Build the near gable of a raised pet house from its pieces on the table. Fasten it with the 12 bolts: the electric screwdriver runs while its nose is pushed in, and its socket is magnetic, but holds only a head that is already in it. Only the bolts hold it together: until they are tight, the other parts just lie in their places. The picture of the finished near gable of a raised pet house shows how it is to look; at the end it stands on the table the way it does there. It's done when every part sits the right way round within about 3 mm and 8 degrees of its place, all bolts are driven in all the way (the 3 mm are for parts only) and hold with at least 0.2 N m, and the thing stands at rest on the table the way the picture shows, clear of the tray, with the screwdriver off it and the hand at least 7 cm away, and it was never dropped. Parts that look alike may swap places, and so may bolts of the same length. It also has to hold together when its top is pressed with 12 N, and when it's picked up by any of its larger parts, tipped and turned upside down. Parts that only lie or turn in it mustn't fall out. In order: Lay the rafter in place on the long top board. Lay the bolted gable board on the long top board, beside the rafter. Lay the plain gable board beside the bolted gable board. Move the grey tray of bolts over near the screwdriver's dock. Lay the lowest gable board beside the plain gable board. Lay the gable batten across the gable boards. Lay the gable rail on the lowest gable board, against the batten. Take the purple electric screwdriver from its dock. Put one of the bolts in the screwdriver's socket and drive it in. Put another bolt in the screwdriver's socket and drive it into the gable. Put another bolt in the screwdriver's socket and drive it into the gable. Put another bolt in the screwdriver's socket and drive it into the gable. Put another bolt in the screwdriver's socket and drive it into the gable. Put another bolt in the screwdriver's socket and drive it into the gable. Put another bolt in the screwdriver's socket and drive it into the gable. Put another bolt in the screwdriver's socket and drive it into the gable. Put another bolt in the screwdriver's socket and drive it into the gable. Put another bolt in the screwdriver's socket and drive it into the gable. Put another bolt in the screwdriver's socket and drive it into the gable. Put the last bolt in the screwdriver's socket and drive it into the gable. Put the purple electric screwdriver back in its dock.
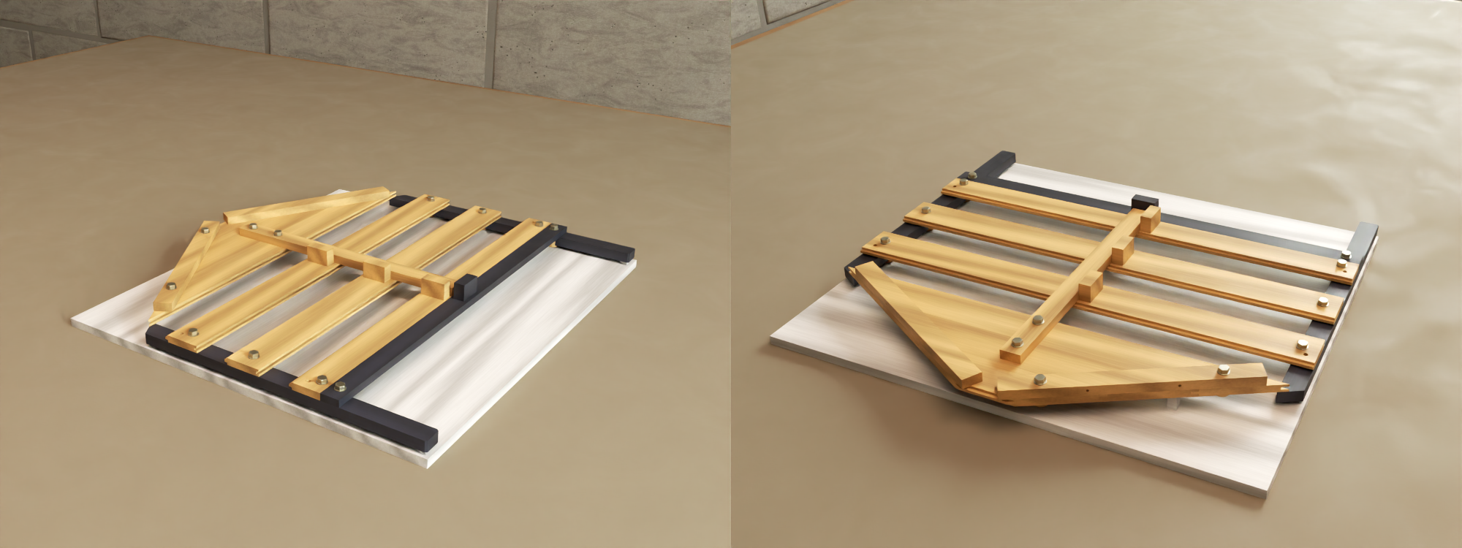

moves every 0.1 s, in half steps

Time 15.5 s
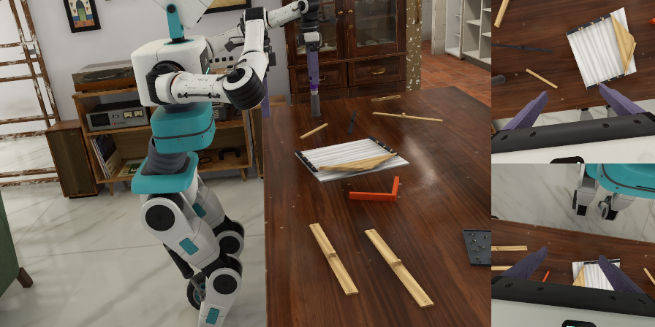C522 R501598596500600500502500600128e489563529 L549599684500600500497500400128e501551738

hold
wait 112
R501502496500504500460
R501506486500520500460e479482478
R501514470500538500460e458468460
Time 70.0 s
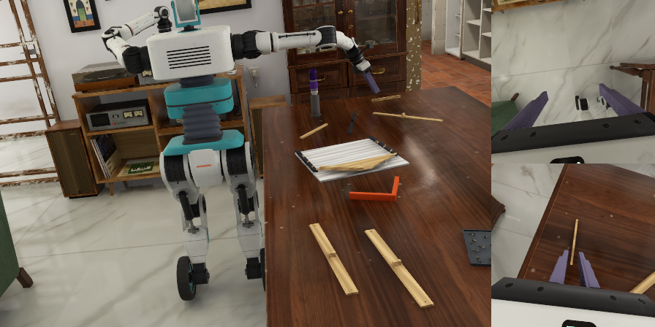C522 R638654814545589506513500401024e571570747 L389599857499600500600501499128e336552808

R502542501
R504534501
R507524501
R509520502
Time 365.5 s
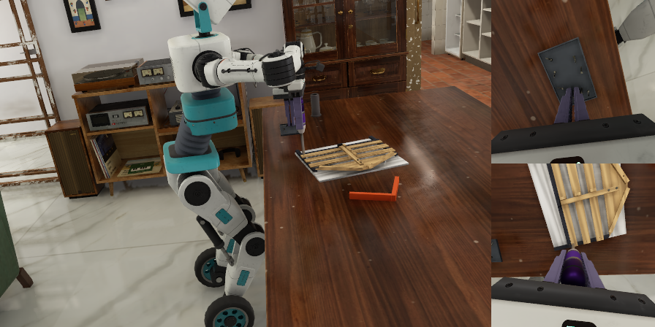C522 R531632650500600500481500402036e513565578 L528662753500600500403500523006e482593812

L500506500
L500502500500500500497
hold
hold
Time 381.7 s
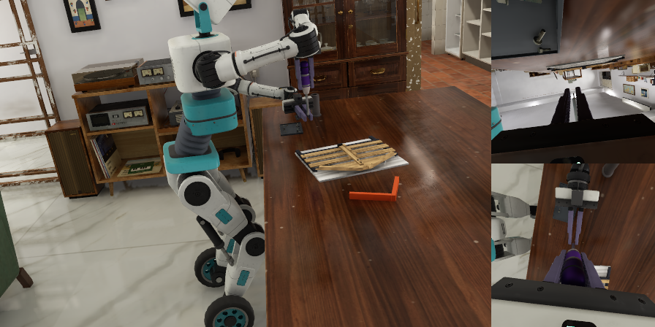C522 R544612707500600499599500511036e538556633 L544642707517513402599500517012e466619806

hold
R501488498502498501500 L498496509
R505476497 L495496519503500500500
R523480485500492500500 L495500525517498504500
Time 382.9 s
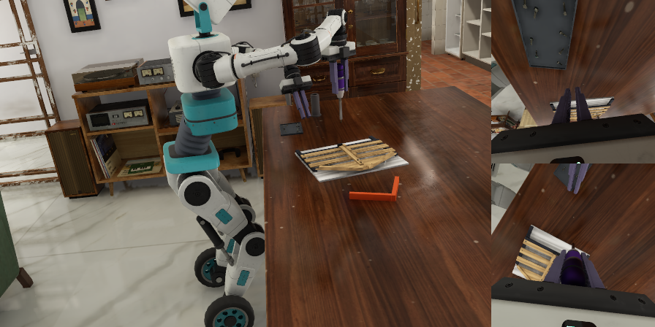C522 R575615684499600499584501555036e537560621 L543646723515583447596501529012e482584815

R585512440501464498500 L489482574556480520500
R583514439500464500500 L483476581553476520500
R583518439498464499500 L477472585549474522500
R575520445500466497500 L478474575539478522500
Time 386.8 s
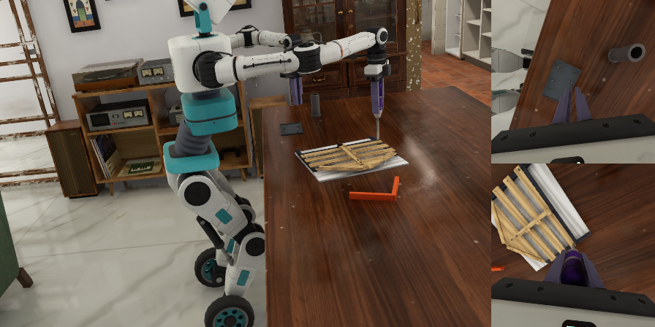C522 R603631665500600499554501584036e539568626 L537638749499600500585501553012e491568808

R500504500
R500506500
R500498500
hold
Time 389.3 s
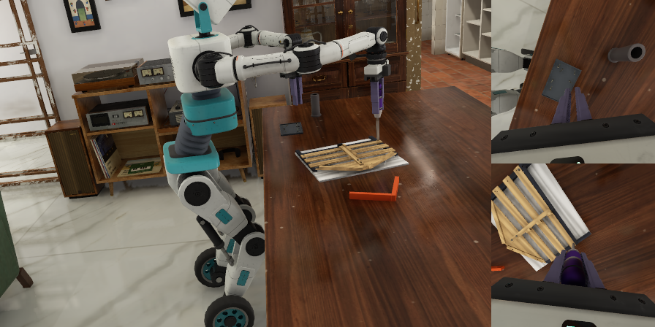C522 R603631665500600499554501584036e539568626 L537638749499600500585501553012e491568808

R501500496
R501500496
hold
R502500501
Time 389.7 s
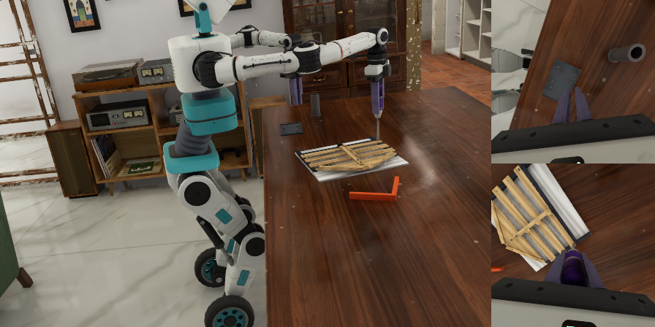C522 R603631664500600500554500584036e539568625 L537638749499600500585501553012e491568808

R500500503
R499500504
R499500502
R500500500
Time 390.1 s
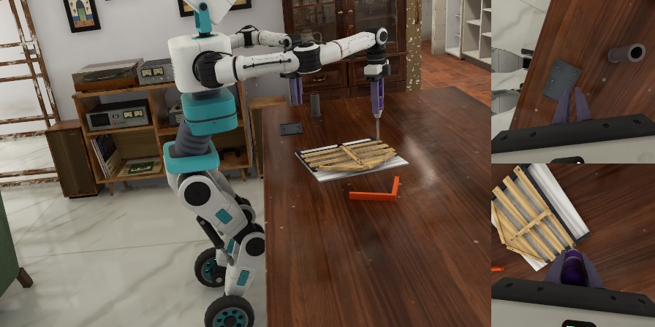C522 R603631665500600499554501584036e539568626 L537638749499600500585501553012e491568808

R501500498
hold
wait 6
R500502500
R500506500
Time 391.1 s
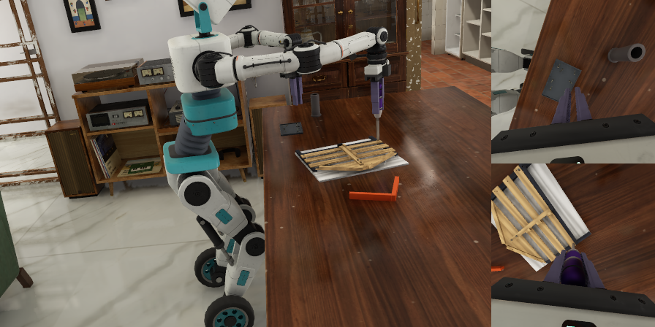C522 R603631665500600499554501584036e539568626 L537638749499600500585501553012e491568808

R498510499
R500512500
R500512500
hold
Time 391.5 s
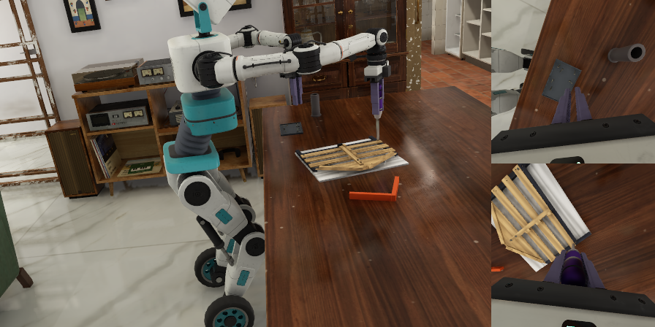C522 R603632665500600499554501584036e539568625 L537638749499600500585501553012e491568808

R500510500
hold
R500510500
hold
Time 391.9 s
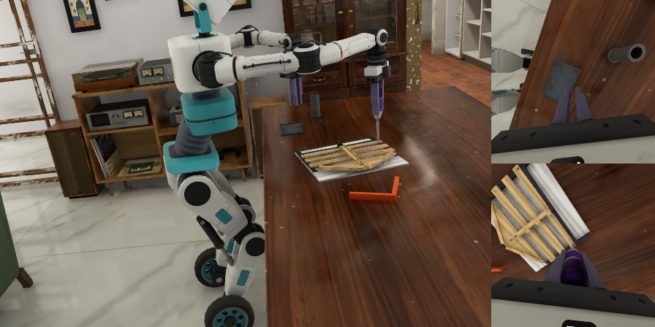C522 R603632665500600499554501584036e539568625 L537638749499600500585501553012e491568808

hold
hold
hold
R500510500
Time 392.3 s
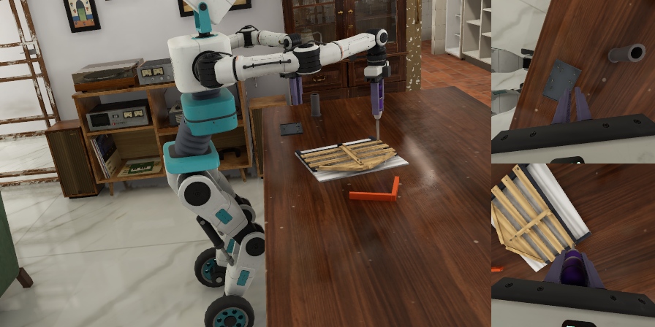C522 R603632665500600499554501584036e539568625 L537638749499600500585501553012e491568808

hold
hold
hold
hold
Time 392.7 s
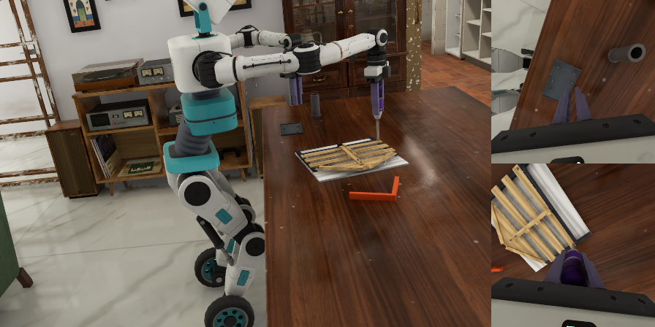C522 R603632665500600499554501584036e539568625 L537638749499600500585501553012e491568808

R499510502
hold
hold
hold
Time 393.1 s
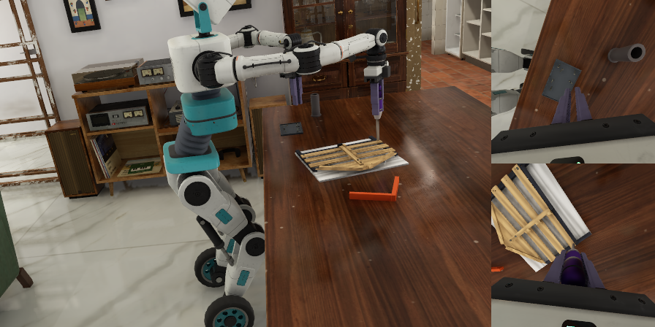C522 R603632665500600499554501584036e539568625 L537638749499600500585501553012e491568808

hold
hold
R500510500
hold
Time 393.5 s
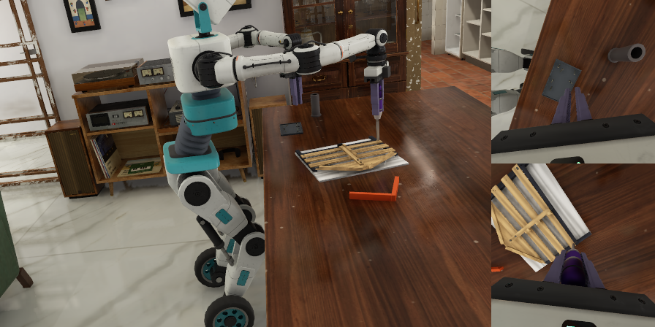C522 R603632665500600499554501584036e539568625 L537638749499600500585501553012e491568808

hold
hold
R500510500
hold
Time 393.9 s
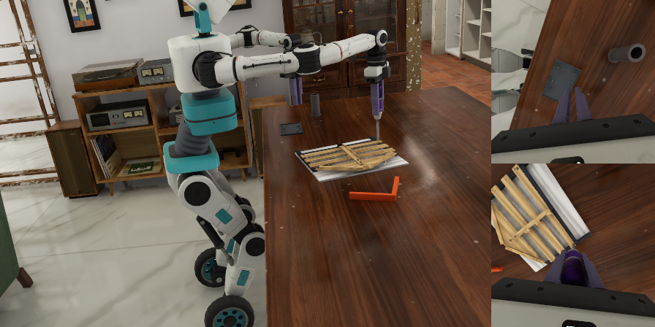C522 R603633665500600499554501584036e539568625 L537638749499600500585501553012e491568808

hold
R499510502
hold
hold
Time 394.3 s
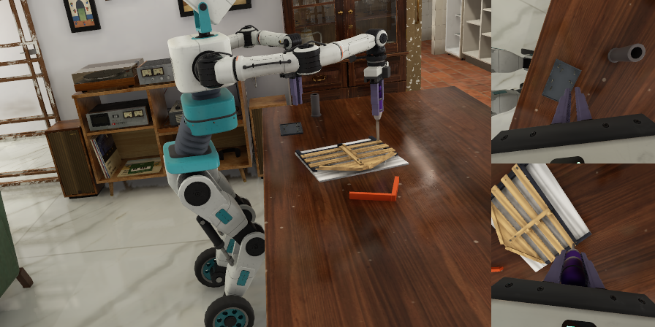C522 R602633665501600499554501584036e539569625 L537638749499600500585501553012e491568808

R500510500
hold
hold
hold
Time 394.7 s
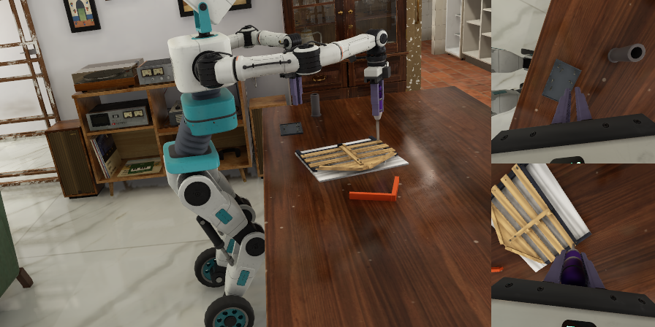C522 R603633665500600499554501584036e539569625 L537638749499600500585501553012e491568808

R500510500
hold
hold
R500510500
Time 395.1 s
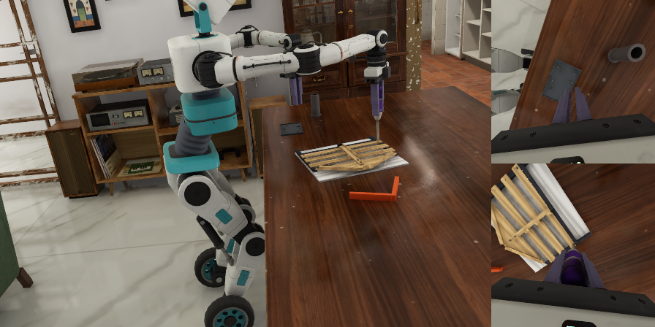C522 R603633665500600499554501584036e539569625 L537638749499600500585501553012e491568808

hold
hold
R500510500
hold
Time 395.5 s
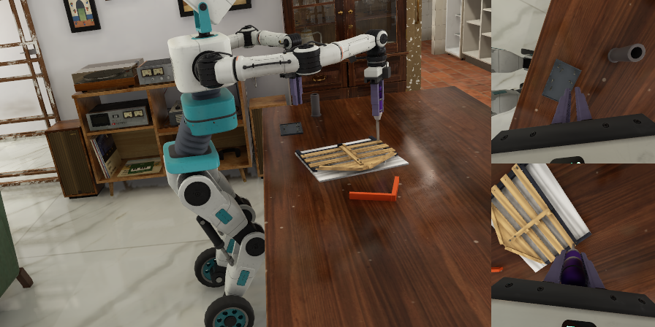C522 R603633665500600499554501584036e539569625 L537638749499600500585501553012e491568808

hold
hold
hold
hold
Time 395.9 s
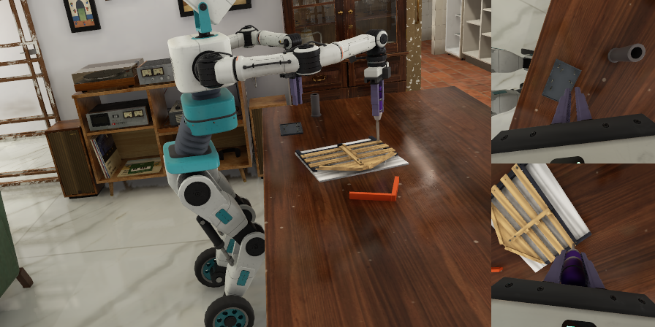C522 R603633665500600499554501584036e539569625 L537638749499600500585501553012e491568808

hold
R500510500
hold
hold
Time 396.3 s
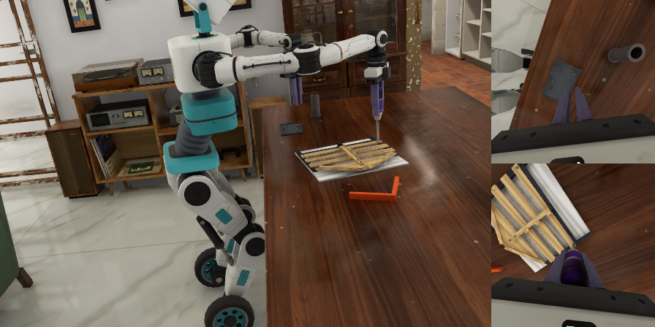C522 R603633665500600499554501584036e539569625 L537638749499600500585501553012e491568808

hold
R500512500
hold
hold
R500512500
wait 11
R500506500
R497502500500500497500
R487500503499500486500
